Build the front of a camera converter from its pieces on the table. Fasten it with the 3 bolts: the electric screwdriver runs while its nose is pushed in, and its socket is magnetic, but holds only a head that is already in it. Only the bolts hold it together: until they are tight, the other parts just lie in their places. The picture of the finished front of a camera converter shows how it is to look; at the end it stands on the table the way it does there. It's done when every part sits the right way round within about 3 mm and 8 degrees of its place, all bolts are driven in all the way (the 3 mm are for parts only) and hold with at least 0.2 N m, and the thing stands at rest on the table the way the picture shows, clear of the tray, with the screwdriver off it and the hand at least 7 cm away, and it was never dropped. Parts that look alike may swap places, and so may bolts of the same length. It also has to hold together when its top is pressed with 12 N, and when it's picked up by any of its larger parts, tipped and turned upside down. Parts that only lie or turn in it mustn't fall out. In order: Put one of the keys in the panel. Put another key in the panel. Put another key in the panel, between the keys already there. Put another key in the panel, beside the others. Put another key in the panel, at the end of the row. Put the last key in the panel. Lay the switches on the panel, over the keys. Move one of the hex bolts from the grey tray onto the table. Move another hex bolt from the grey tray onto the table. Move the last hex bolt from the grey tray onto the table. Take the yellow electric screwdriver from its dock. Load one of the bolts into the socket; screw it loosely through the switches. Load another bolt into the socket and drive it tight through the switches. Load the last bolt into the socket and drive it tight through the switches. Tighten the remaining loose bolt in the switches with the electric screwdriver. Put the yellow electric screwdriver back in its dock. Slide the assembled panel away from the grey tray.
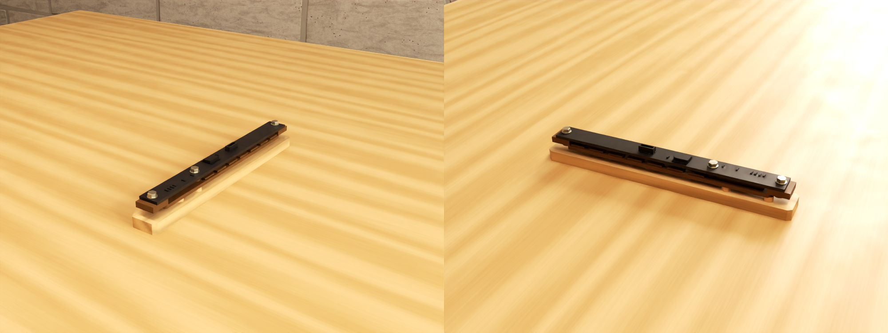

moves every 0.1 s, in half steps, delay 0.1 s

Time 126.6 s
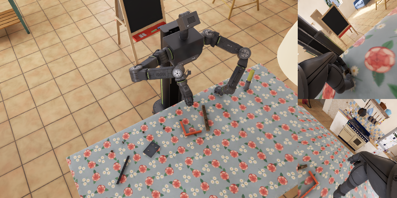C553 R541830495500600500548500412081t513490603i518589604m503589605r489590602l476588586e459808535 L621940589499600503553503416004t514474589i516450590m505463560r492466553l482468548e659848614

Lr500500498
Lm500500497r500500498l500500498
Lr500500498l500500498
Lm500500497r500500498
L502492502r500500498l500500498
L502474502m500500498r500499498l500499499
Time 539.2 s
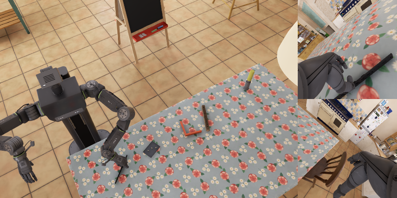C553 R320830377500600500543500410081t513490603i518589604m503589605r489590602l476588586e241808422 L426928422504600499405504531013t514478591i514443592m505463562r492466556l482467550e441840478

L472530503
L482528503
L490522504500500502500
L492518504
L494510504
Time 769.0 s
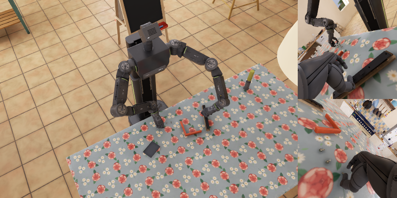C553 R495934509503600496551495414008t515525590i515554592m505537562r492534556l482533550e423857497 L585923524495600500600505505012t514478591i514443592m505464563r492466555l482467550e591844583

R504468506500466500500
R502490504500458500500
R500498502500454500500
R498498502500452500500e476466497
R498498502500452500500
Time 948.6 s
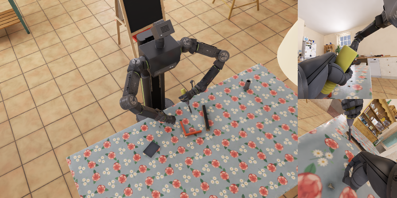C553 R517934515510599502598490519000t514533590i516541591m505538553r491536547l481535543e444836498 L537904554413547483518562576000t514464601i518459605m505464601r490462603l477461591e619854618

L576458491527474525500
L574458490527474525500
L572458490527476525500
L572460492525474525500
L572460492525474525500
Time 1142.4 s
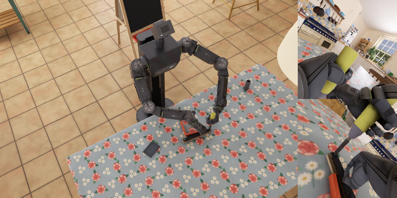C553 R573929488512599493585486450000t514534590i516542591m505538553r491536547l481535543e474875514 L579893491410515458460512591000t514464601i518460605m505465601r490462603l477460591e612854593

hold
hold
hold
hold
hold
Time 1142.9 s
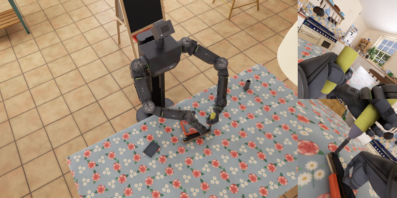C553 R573929488512599493585486450000t514534590i516542591m505538553r491536547l481535543e474875514 L579893491410515458460512591000t514464601i518460605m505465601r490462603l477460591e612854593

hold
hold
hold
hold
hold
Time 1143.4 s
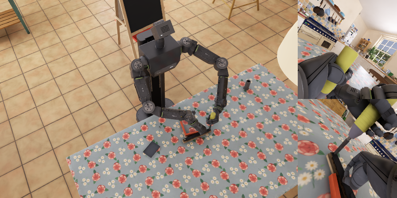C553 R573929488512599493585486450000t514534590i516542591m505538553r491536547l481535543e474875514 L579893491410515458460512591000t514464601i518460605m505465601r490462603l477460591e612854593

Ll501504498
hold
hold
hold
hold
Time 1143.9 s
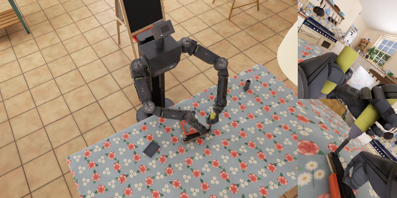C553 R573929488512599493585486450000t514534590i516542591m505538553r491536547l481535543e474875514 L579893491410515458460512591000t514464601i518459605m505465601r490462603l477460591e612854593

hold
hold
hold
hold
hold
Ll499503499
hold
hold
hold
hold
hold
hold
hold
hold
hold
hold
hold
hold
hold
hold
hold
hold
hold
hold
hold
hold
hold
hold
hold
hold
hold
hold
Ll499503499
hold
hold
hold
hold
hold
hold
hold
hold
hold
hold
hold
hold
hold
hold
hold
hold
hold
hold
hold
hold
hold
Li497526484
hold
Li497525484
hold
hold
hold
hold
hold
Ll498503499
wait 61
L498498502
L498496504
L498494504e498494494
Li497526484l499503499
hold
L496494504i497525484
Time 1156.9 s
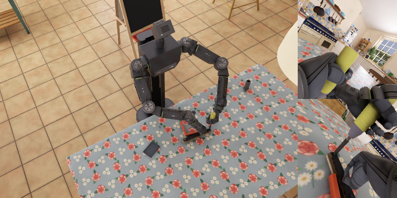C553 R573929488512599493585486450000t514534590i516542591m505538553r491536547l481535543e474874514 L579893491410515458460512591000t513464601i518460605m505465601r490462603l477460591e612853593

hold
hold
hold
L498498502
hold
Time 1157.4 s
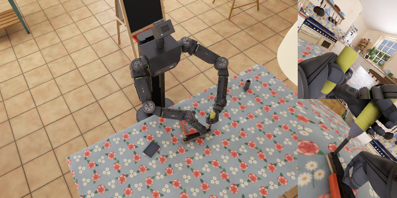C553 R573929488512599493585486450000t514534590i516542591m505538553r491536547l481535543e474874514 L579893491410514458460512591000t513464601i518460605m505465601r490462603l477460591e613853594

hold
hold
hold
hold
hold
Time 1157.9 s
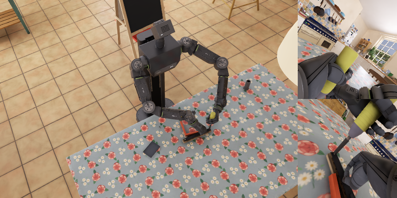C553 R573929488512599493585486450000t514534590i516542591m505538553r491536547l481535543e474874514 L579893491410514458460512591000t513464601i518460605m505465601r490462603l477460591e612853594

hold
hold
hold
hold
hold
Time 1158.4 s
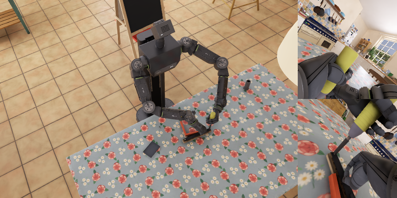C553 R573929488512599493585486450000t514534590i516542591m505538553r491536547l481535543e474874514 L579893491410514458460512591000t513464601i518460605m505465601r490462603l477460591e612853594

hold
hold
hold
hold
hold
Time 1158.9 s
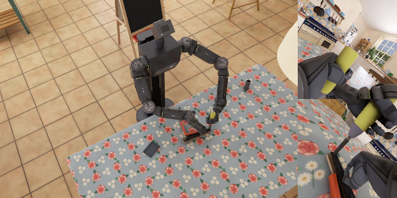C553 R573929488512599493585486450000t514534590i516542591m505538553r491536547l481535543e474874514 L579893491410514458460512591000t513464601i518460605m505465601r490462603l477460591e612853594

hold
hold
hold
hold
hold
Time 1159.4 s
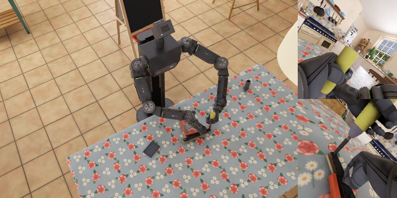C553 R573929488512599493585486450000t514534590i516542591m505538553r491536547l481535543e474874514 L579893491410514458460512591000t513464601i518460605m505465601r490462603l477460591e612853594

hold
hold
hold
hold
hold
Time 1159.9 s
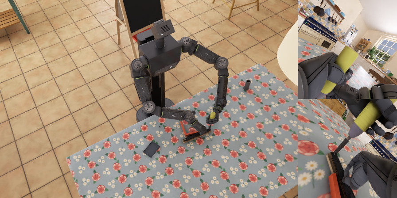C553 R573929488512599493585486450000t514534590i516542591m505538553r491536547l481535543e474874514 L579893491410514458460512591000t513464601i518460605m505465601r490462603l477460591e612853594

hold
Ll500503499
hold
hold
hold
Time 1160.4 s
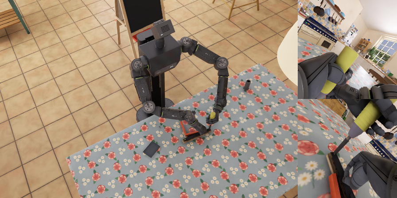C553 R573929488512599493585486450000t514534590i516542591m505538553r491536547l481535543e474874514 L579893491410514458460512591000t513464601i518460605m505465601r490462603l477460590e612853594

hold
hold
hold
hold
hold
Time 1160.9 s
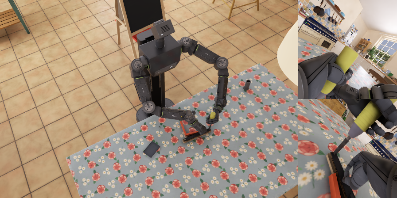C553 R573929488512599493585486450000t514534590i516542591m505538553r491536547l481535543e474874514 L579893491410514458460512591000t513464601i518460605m505465601r490462603l477460590e612853594

hold
hold
hold
hold
hold
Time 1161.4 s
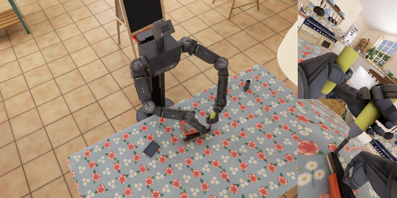C553 R573929488512599493585486450000t514534590i516542591m505538553r491536547l481535543e474874514 L579893491410514458460512591000t513464601i518460605m505465601r490462603l477460590e612853594

hold
hold
hold
hold
hold
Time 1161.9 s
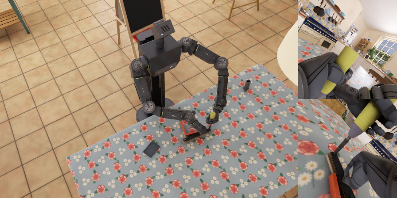C553 R573929488512599493585486450000t514534590i516542591m505538553r491536547l481535543e474874514 L579893491410514458460512591000t513464601i518460605m505465601r490462603l477460590e612853594

hold
hold
hold
hold
hold
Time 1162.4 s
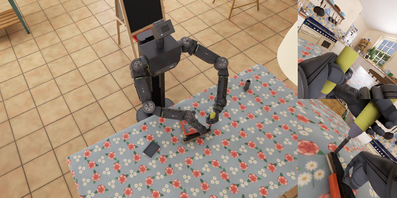C553 R573929488512599493585486450000t514534590i516542591m505538553r491536547l481535543e474874514 L579893491410514458460512591000t513464601i518460605m505465601r490462603l477460590e612853594

hold
hold
hold
hold
hold
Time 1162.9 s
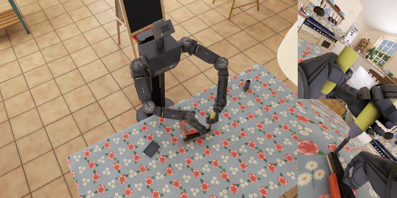C553 R573929488512599493585486450000t514534590i516542591m505538553r491536547l481535543e474874514 L579893491410514458460512591000t513464601i518460605m505465601r490462603l477460590e612853594

hold
hold
hold
hold
hold
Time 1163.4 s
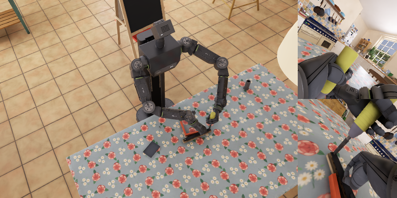C553 R573929488512599493585486450000t514534590i516542591m505538553r491536547l481535543e474874514 L579893491410514458460512591000t513464601i518460605m505465601r490462603l477460590e612853594

hold
hold
hold
hold
hold
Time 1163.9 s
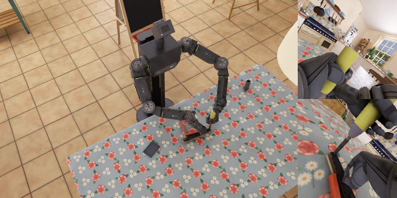C553 R573929488512599493585486450000t514534590i516542591m505538553r491536547l481535543e474874514 L579893491410514458460512591000t513464601i518460605m505465601r490462603l477460590e612853594

hold
hold
hold
hold
hold
hold
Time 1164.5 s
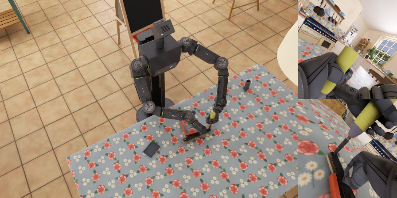C553 R573929488512599493585486450000t514534590i516542591m505538553r491536547l481535543e474874514 L579893491410514458460512591000t513464601i518460605m505465601r490462603l477460590e612853594

hold
hold
hold
hold
L498498502
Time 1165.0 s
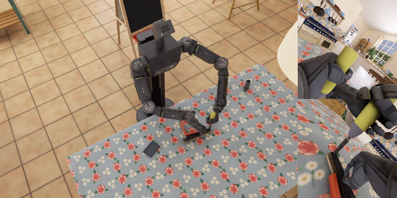C553 R573929488512599493585486450000t514534590i516542591m505538553r491536547l481535543e474874514 L579893491410514458460512591000t513464601i518460605m505465601r490462603l477460590e612853594

L498500502
L498502502
L498504502
L498508502
L498510502i497526484
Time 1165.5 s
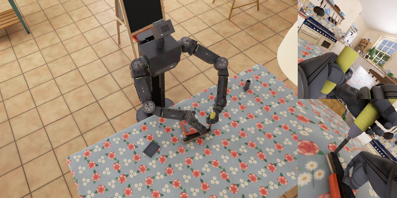C553 R573929488512599493585486450000t514534590i516542591m505538553r491536547l481535543e474874514 L579893491410514458460512591000t513464601i518460605m505465601r490462603l477460590e612853594

Ll499503499
Li497525484
L498504502
hold
hold
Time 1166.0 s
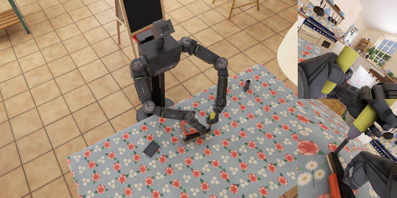C553 R573929488512599493585486450000t514534590i516542591m505538553r491536547l481535543e475874514 L579894491410515458460512591000t513464601i518460605m505465601r490462603l477460590e612853593

hold
Li497526484
hold
Li497525484
hold
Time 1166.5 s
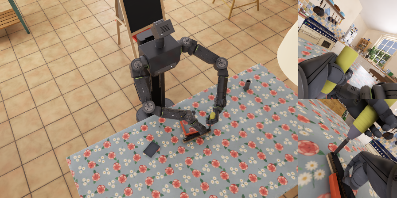C553 R573929488512599493585486450000t514534590i516542591m505538553r491536547l481535543e475874514 L579894491410515458460512591000t514464601i518459605m505465601r490462603l477460590e612853593

hold
hold
hold
hold
hold
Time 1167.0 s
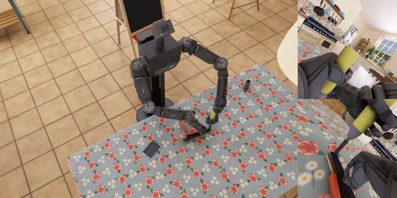C553 R573929488512599493585486450000t514534590i516542591m505538553r491536547l481535543e475874514 L579894491410515458460512591000t514464601i518459605m505465601r490462603l477460590e612853593

Ll498503499
Li497526484
hold
Li497525484
Ll498502499
hold
L498500502
hold
L498498502
hold
hold
hold
hold
hold
hold
hold
Ll497502500
hold
hold
Ll498503499
hold
hold
hold
hold
hold
hold
hold
hold
hold
hold
Li497526484
hold
Li497525484
hold
hold
hold
hold
hold
hold
hold
hold
hold
Li497526484
hold
Li497525484
hold
hold
hold
hold
Li497526484
hold
Li497525484
hold
hold
hold
hold
Li497526484
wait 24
L498502502
L498506502
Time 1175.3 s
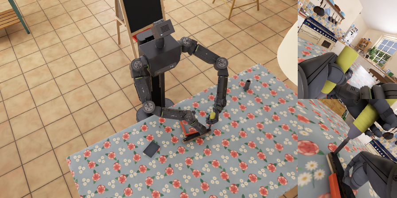C553 R573929488512599493585486450000t514534590i516542591m505538553r491536547l481535543e475874514 L579894491410515458460512591000t514464601i518459605m505465601r490462603l477460590e612853593

L498512502
L498516502
L498516502
L500516502
L500518502t502479490
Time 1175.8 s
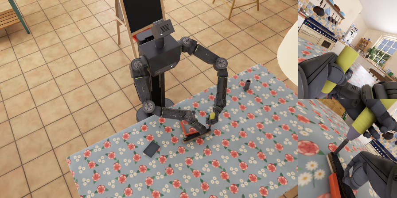C553 R573929488512599493585486450000t514534590i516542591m505538553r491536547l481535543e475874514 L579895491410515458460512591000t514464601i518459605m505465601r490462603l477460590e612854593

L500518500
L500520500t504472483i498521488l500500501
L500520502
L500520502t504473483
L498520502t504475484
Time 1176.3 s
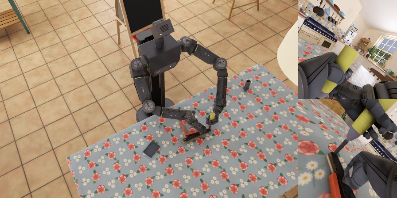C553 R573929489512599493585486450000t514534590i516542591m505538553r491536547l481535543e475874514 L579896491411517458460512591000t514461600i518457605m505465601r490462603l477458592e611854592

L498520502l500502499
L498522504
hold
hold
L500520502
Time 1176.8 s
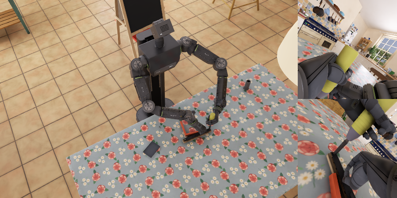C553 R573929489512599493585486450000t514534590i516542591m505538553r491536547l481535543e475874514 L579896491411517458460513591000t515461600i518457605m505465601r490462603l478459591e611854592

L500520502
hold
hold
L498522504
hold
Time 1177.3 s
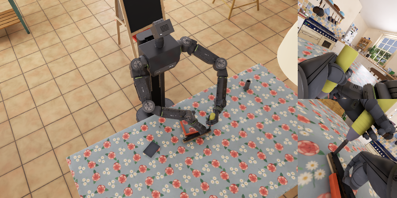C553 R573929489512599493585486450000t514534590i516542591m505538553r491536547l481535543e475874514 L579896491411517458460513591000t515461600i518457605m505465601r490462603l478459591e611854592

hold
L500520502
hold
L500522502
hold
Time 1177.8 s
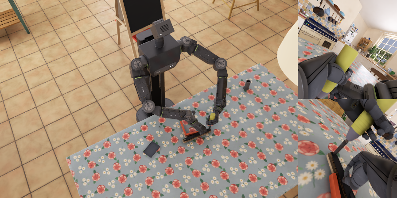C553 R573929489512599493585486450000t514534590i516542591m505538553r491536547l481535543e475874514 L579896491411517458460513591000t515461600i518457605m505465601r490462603l478459591e611854592

L498520504
hold
L498522502
hold
hold
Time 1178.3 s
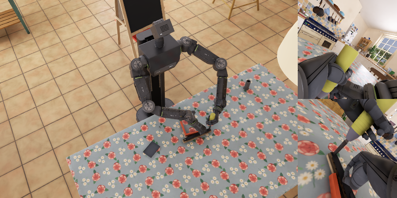C553 R573929489512599493585486450000t514534590i516542591m505538553r491536547l481535543e475874514 L579896491411517458460513591000t515461599i518457606m505465601r490462603l478459591e611854592

hold
hold
hold
hold
hold
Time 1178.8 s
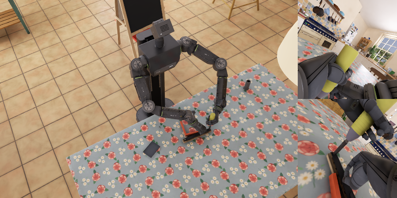C553 R573929489512599493585486450000t514534590i516542591m505538553r491536547l481535543e475874514 L579896491411518459460513591000t515461599i518457606m505465601r490462603l478459591e611854592

hold
hold
hold
hold
hold
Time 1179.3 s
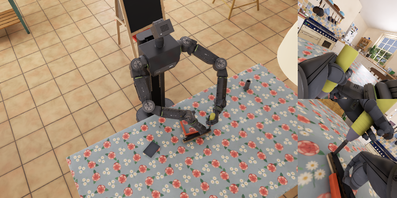C553 R573929489512599493585486450000t514534590i516542591m505538553r491536547l481535543e475874514 L579896491411518459460513591000t515461599i518457606m505465601r490462603l478459591e611854592

Le483578533
hold
hold
hold
hold
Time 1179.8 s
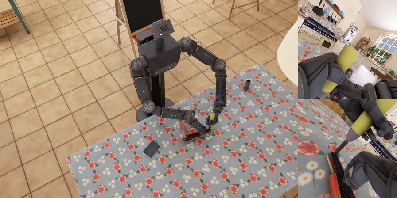C553 R573929489512599493585486450000t514534590i516542591m505538553r491536547l481535543e475875514 L579896491411518459460513591000t515461599i518457606m505465601r490462603l478459591e610862596

L498520502
L500512504
L500506504
L500502502
L498500502
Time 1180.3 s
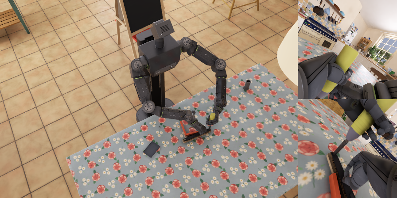C553 R573929488512599493585486450000t514534590i516542591m505538553r491536547l481535543e475875514 L579896491411517459460512591000t514461599i518457605m505465601r490462603l477459591e610862597

L498498504
L498498504
Ll501501500
hold
hold
